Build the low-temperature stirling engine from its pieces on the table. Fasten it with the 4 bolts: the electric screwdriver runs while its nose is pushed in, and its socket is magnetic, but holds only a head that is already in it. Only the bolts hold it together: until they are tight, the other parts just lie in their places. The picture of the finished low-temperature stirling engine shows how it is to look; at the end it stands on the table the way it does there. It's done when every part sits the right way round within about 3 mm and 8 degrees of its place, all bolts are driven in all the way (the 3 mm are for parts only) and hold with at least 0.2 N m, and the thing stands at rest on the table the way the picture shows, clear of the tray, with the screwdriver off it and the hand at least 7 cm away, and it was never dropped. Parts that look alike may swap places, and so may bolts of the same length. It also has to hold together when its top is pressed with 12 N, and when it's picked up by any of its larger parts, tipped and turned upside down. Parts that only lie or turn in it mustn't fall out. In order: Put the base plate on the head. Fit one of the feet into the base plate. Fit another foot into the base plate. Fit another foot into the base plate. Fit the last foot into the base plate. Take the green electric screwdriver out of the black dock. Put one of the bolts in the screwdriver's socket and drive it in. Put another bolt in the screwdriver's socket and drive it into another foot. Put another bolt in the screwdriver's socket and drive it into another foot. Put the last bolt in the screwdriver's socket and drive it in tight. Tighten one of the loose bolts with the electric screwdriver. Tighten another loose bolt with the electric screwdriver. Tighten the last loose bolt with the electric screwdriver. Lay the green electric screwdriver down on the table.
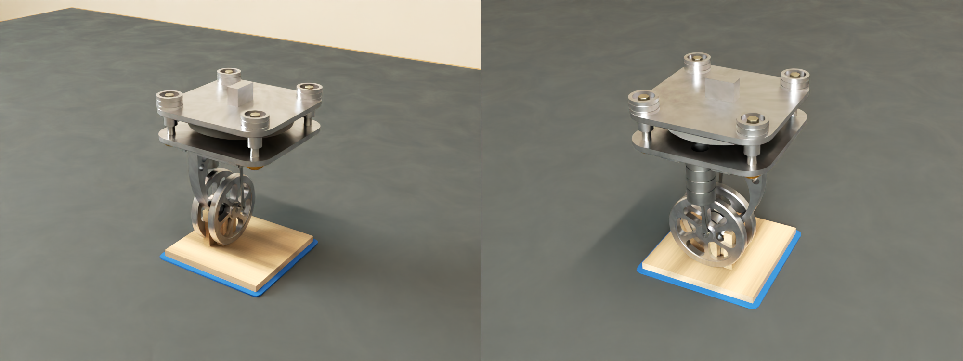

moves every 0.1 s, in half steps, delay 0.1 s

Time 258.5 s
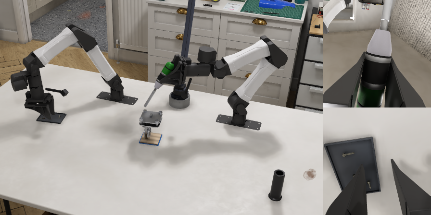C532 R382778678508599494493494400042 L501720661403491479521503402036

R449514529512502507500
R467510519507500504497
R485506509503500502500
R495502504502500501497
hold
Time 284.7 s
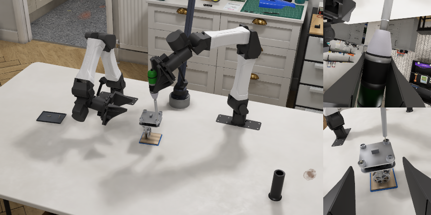C532 R473746652595522479479498402075 L495719636421552467542505409036

hold
L487446490
L486448492
hold
L487448490
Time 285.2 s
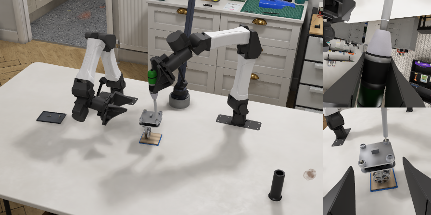C532 R473746652595522479479498402075 L495719636421551466542505409036

L486446489
L484448492489500521500
hold
L485448493
hold
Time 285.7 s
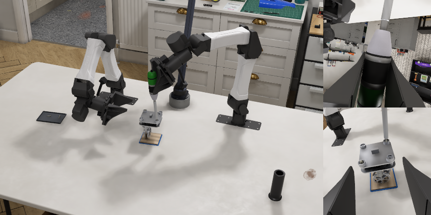C532 R473746652595522479479498402075 L495720636421551466541504409036

L485446493
L485446493
L485448493490500520500
L485450493491500518500
L487452494
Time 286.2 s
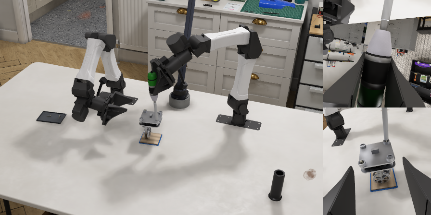C532 R473746652595522479479498402075 L495721636421551466542504409036

L486454496492500516500
L489458498492500516500
L493458496491498518500
L496458500489500521500
L499456497488500523500
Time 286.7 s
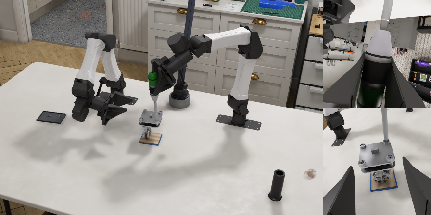C532 R473746652595522479479498402075 L495721636420550466542504409036

L500454500488500523500
L499452502488500523500
L498452499488500523500
L496450495489500521500
hold
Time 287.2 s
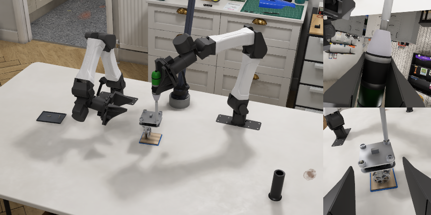C532 R473746652595522479479498402075 L497721637418544464542504409036

L490450496491500518500
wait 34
L492458495493500515500
L495466497494500513500
L499484502499500506500
L503506502501500498500
L514532504506500490500
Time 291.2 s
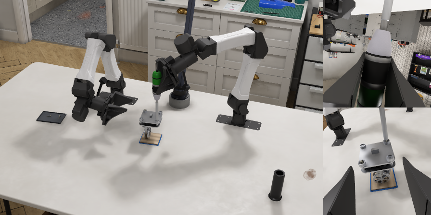C532 R473746652595522479479498402075 L498721638417543464542504409036

L523562512512500481500
L535588520518500471500
L545608526522500462500
L554622531525500457500
L561634534528500451500
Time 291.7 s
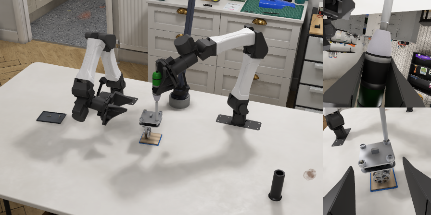C532 R473746652595522479479498402075 L498723638418544464541504409036

L564638538530500448500
L564640538
L566640534
hold
hold
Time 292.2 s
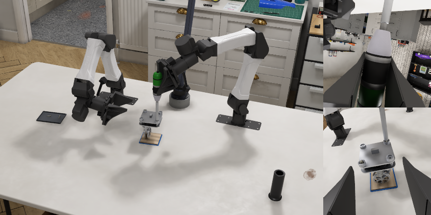C532 R473746652595522479479498402075 L498723637417543464542504409036

L563642539
hold
L563642535
L563642535531500444500
hold
